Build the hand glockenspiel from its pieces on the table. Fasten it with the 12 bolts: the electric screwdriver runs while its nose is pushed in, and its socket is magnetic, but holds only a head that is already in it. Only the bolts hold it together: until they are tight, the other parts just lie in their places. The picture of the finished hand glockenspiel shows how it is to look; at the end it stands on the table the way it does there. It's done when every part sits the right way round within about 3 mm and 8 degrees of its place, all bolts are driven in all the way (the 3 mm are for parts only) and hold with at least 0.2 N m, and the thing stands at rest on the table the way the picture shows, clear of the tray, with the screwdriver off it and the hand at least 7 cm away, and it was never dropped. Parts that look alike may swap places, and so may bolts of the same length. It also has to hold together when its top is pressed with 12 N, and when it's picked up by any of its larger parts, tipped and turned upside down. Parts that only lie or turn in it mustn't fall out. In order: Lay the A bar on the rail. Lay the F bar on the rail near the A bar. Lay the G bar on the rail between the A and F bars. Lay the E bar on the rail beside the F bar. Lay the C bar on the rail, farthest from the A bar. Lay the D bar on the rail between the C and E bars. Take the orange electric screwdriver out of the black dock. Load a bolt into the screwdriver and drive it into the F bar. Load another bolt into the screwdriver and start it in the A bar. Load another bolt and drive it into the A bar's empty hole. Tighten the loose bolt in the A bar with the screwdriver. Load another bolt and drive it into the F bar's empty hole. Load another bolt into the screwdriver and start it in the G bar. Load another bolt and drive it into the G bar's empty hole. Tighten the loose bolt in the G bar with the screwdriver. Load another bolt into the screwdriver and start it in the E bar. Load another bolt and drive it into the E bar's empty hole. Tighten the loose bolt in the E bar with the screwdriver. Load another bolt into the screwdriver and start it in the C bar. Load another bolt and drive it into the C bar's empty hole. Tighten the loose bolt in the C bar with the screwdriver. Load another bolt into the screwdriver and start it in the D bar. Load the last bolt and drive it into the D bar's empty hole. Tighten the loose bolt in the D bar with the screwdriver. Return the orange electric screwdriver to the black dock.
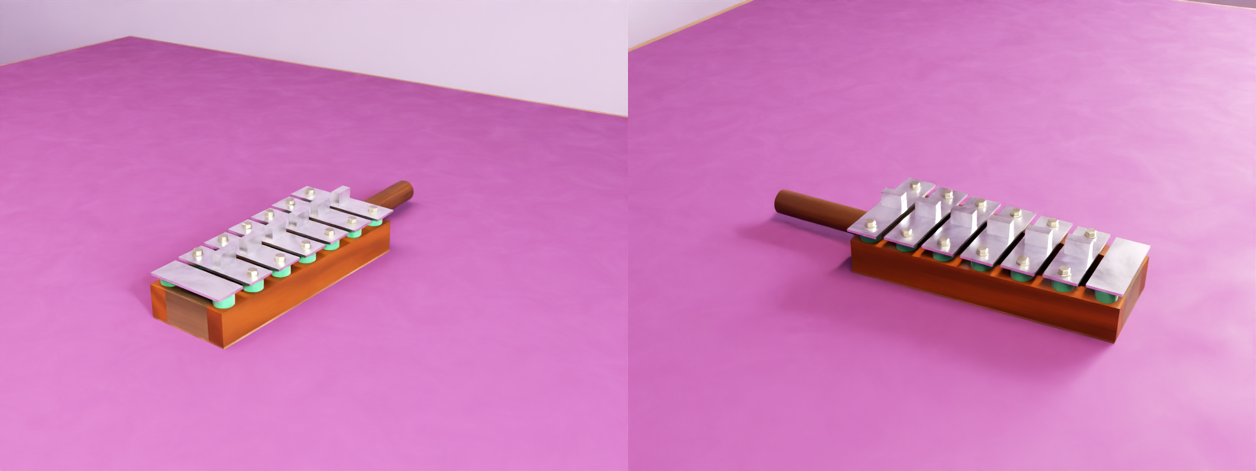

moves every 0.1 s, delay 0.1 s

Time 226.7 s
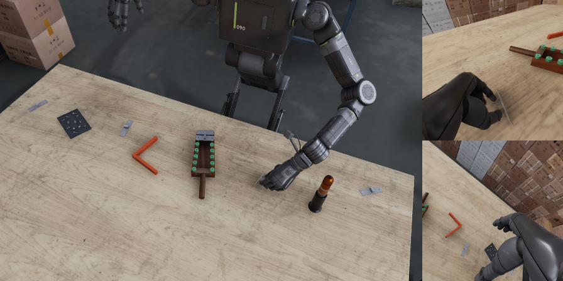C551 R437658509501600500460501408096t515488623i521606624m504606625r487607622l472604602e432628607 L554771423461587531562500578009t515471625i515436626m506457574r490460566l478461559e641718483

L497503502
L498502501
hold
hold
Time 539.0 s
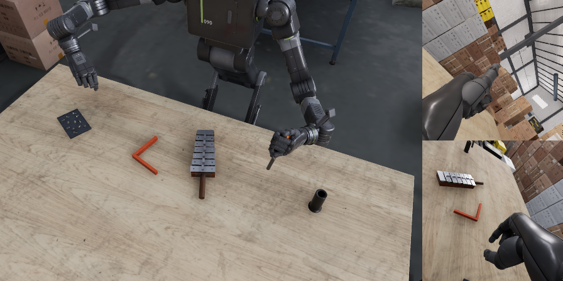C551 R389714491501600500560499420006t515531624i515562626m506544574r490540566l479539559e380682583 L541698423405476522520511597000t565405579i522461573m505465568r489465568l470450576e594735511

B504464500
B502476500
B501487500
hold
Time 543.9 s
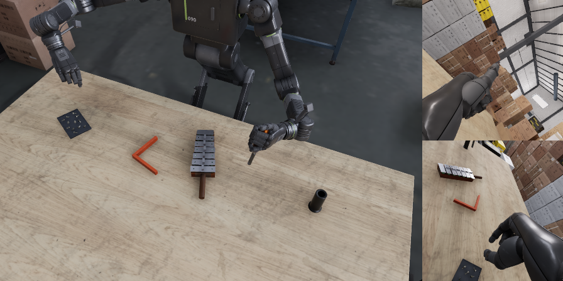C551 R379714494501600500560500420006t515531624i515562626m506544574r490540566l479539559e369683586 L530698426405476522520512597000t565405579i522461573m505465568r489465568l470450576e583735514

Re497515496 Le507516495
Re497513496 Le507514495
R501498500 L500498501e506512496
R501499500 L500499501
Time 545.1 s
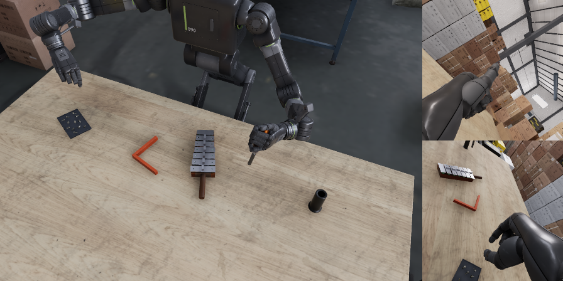C551 R379714494501600500560500420006t515531624i515562626m506544574r490540566l479539559e367690584 L530698426405476522520512597000t565405579i522461573m505465568r489465568l470450576e586743511

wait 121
R499499501
R496499502500502499500
R492499503500505498500
R487500504500510497500
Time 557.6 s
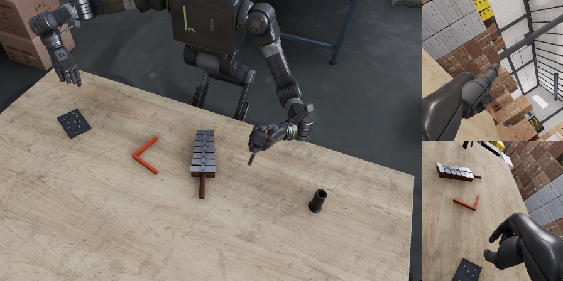C551 R377714494502600500558499418006t515531624i515562626m506544574r490540566l479539559e367690585 L530699426405476522520512597000t565405579i522461573m505465568r489465568l470450576e586743511

R483502505500513497500
R480506505500516496500
R480512505500518495500
R482519506500519494500
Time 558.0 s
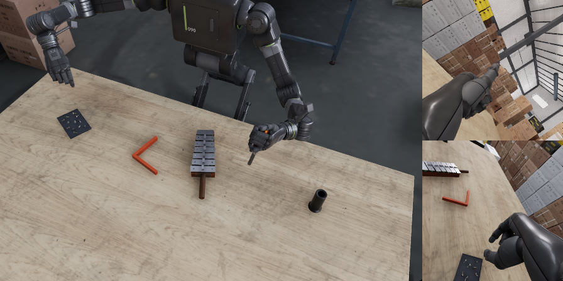C551 R370717496508600499539496408006t515531624i515562626m506544574r490540566l479539559e367689591 L530698426405476522520512597000t565405579i522461573m505465568r489465568l470450576e586743511

R485524505500519494500
R487527504500519495500
R486529503500519495500
R487529503500518495500
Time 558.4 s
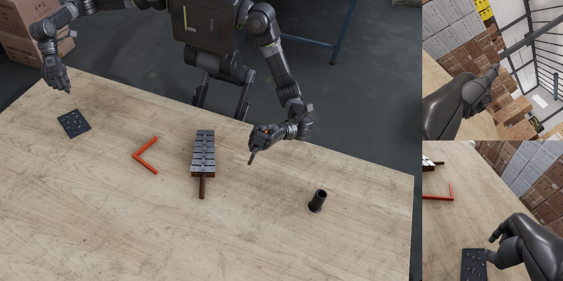C551 R364728497516599496512494401006t515531624i515562626m506544574r490540566l479539559e368690598 L530698426405476522520512597000t565405579i522461573m505465568r489465568l470450576e586743511

R489530503500519495500
R491531503500519495500
R493530503500519495500
R495530502500519494500
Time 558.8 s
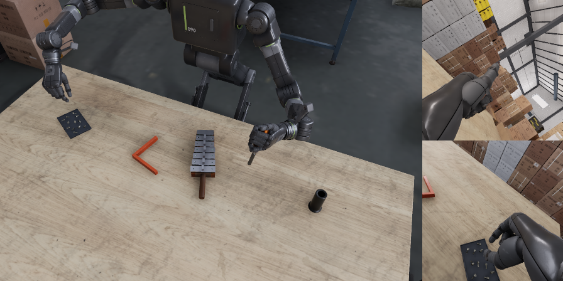C551 R360740498522597492485495401006t515531624i515562626m506544574r490540566l479539559e369691602 L530698426405476522520512597000t565405579i522461573m505465568r489465568l470450576e586743511

R496531502500519494500
R496531503500519495500
R495529503500518495500
R495529503500518495500
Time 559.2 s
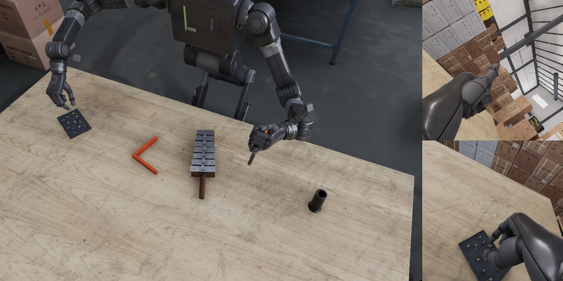C551 R358753499527595485460497408006t515531624i515562626m506544574r490540566l479539559e369692604 L530698426405476522520512597000t565405579i522461573m505465568r489465568l470450576e586743511

R495528503500516496500
R496525502500512497500e501505497
R497520501500508498500
R498512500
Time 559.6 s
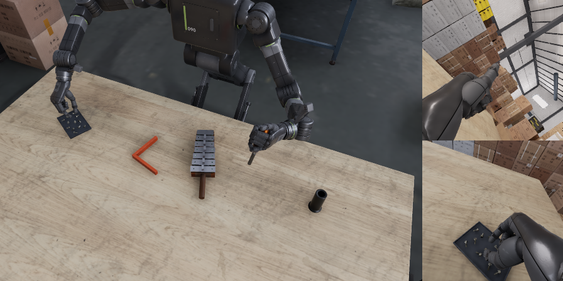C551 R356763499529594480444499417006t515531624i515562626m506544574r490540566l479539559e370695603 L530698426405476522520512597000t565405579i522461573m505465568r489465568l470450576e586743512

R500507501
R500502501
hold
hold
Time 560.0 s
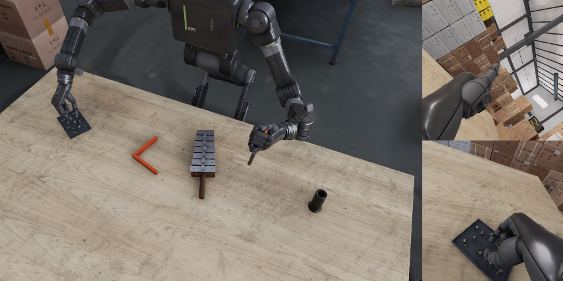C551 R356765499528594480443500418006t515531624i515562626m506544574r490540566l479539559e370695603 L530698426405476522520512597000t565405579i522461573m505465568r489465568l470450576e586743512

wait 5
Ri500501500
Rt500495501i500507501
Rt500482502i499521502
Rt500468501i499534500
Rt500463498i500535497
Rt500472497i501523496
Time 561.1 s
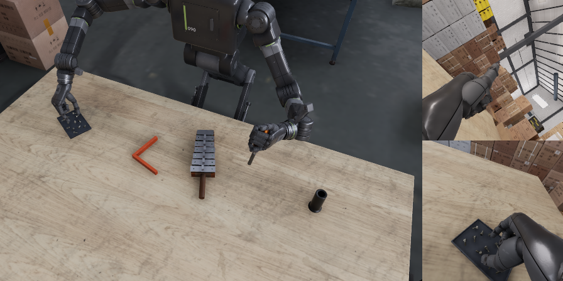C551 R356765499528594480443500418043t515509627i514589627m506544574r490540566l479539559e370695603 L530698426405476522520512597000t565405579i522461573m505465568r489465568l470450576e586743512

hold
hold
hold
hold
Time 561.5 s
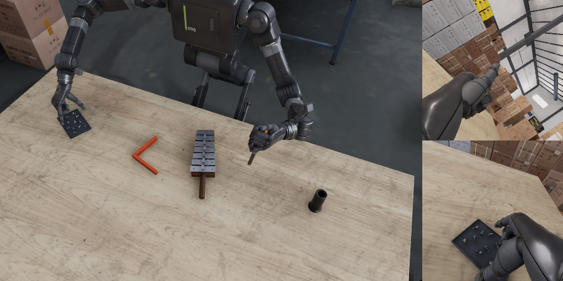C551 R356765499528594480443500418072t515488623i515605624m506544574r490540566l479539559e370695603 L530698426405476522520512597000t565405579i522461573m505465568r489465568l470450576e586743512

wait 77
R500500499
R500500498t500511502i500496501
R500500498t500516502i500490502
Rt500516497i500489501
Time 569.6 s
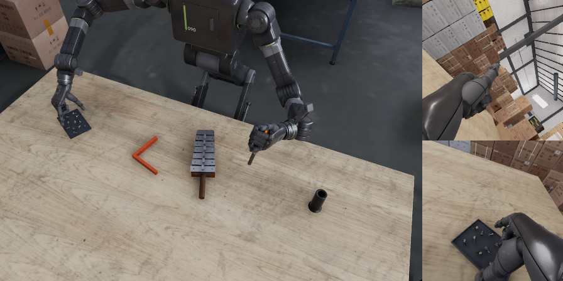C551 R356765499528594480443500417061t515496624i515600625m506544574r490540566l479539559e370696602 L530698426405476522520512597000t565405579i522461573m505465568r489465568l470450576e586743512

Rt500512492i500487496
Rt501512485i500489492
Rt501510486i500488485
Rt501512490i501489486
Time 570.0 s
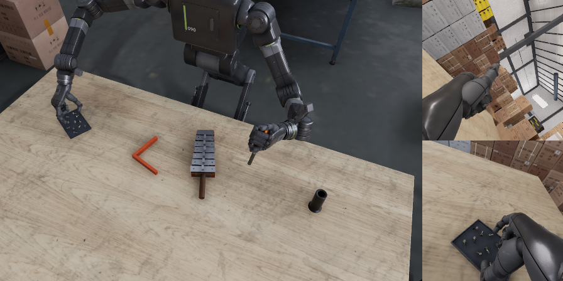C551 R356765499528594480443500418035t516514611i515583617m506544574r490540566l479539559e370696602 L530698426405476522520512597000t565405579i522461573m505465568r489465568l470450576e586743512

Rt501512495i501490490
Rt501510498i501490496
Rt501510499i501490499
Rt501506500i502488500
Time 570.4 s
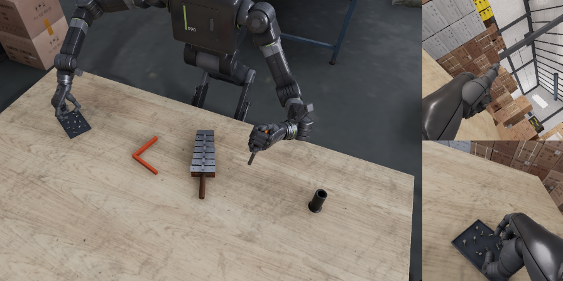C551 R356765499528594480443500418015t517526606i517570607m506544574r490540566l479539559e370696602 L530698426405476522520512597000t565405579i522461573m505465568r489465568l470450576e586743512

Ri501490500
Rt500503500i500495500
Ri500499500
Rt500498499i501497499m500500499r500500499l500500499
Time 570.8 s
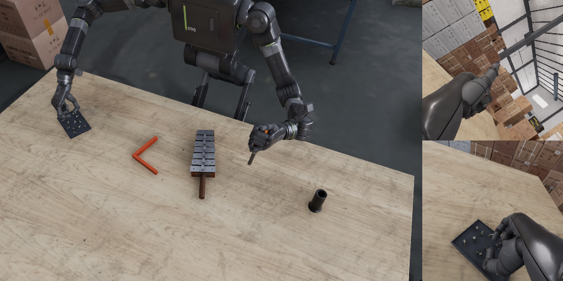C551 R356765499528594480443500418006t517532606i518561608m506544574r490540566l479539559e370696602 L530698426405476522520512597000t565405579i522461573m505465568r489465568l470450576e586743512

Rt500498499i501495499m500500497r500500497l500500497
Rt500499499
Rm500500497r500500497
Rt500502500m500500497r500500497l500501498
